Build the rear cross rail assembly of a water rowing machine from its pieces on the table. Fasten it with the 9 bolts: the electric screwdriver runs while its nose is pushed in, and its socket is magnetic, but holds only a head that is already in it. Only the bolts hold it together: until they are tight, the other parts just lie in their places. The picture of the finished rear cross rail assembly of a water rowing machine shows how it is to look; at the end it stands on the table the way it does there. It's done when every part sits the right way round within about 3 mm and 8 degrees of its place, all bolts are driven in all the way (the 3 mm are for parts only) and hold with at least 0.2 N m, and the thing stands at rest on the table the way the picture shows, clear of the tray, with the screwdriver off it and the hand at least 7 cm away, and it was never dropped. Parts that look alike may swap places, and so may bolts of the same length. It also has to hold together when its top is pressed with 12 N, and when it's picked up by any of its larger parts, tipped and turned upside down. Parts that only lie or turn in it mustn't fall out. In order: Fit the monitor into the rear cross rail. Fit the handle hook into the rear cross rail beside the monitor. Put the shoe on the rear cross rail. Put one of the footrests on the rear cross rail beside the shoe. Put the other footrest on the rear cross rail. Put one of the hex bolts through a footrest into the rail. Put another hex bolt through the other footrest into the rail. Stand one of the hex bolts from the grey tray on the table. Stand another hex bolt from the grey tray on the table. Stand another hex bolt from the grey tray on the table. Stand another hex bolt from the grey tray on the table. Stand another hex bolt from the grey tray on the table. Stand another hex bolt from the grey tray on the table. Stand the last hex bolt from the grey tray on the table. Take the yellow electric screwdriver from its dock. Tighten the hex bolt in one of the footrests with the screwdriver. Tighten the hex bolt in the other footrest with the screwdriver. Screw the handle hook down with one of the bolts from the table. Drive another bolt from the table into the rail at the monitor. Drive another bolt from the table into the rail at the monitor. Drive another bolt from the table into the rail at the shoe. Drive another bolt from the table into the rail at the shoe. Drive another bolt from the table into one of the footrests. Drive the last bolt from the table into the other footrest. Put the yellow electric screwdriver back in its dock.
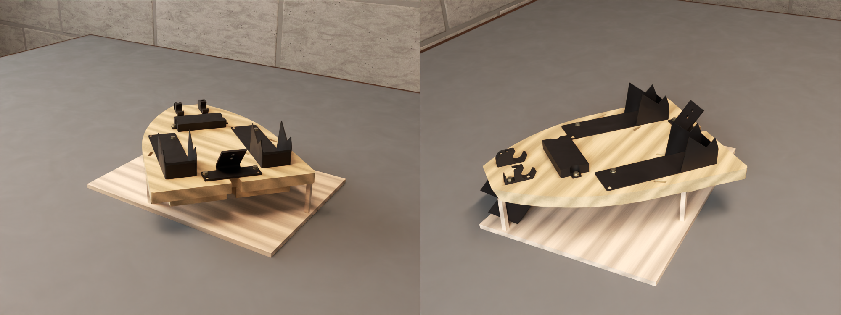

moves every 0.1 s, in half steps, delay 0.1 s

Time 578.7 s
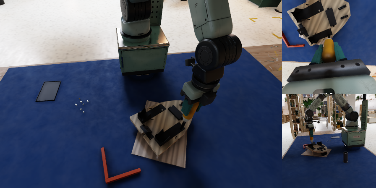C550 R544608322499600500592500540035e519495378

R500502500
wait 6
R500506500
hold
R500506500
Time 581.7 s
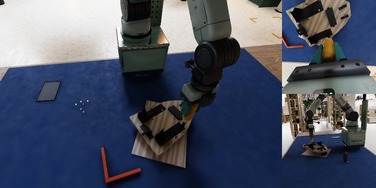C550 R544609322499600500592500540035e519496377

hold
hold
hold
R500508500
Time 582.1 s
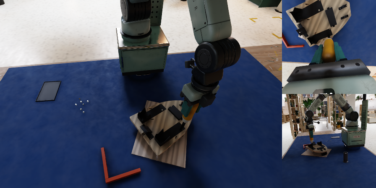C550 R544609322499600500592500540035e519496377

hold
hold
R498508501
hold
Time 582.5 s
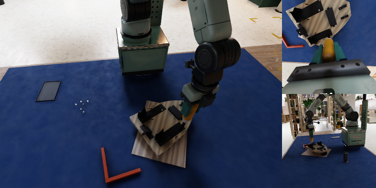C550 R544610322499600500592501540035e519496377

hold
hold
R500508500
hold
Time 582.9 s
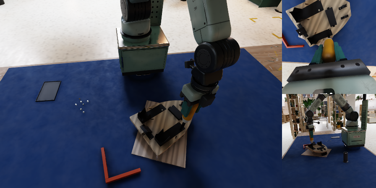C550 R544610322500600500592500540035e519496377

hold
hold
hold
hold
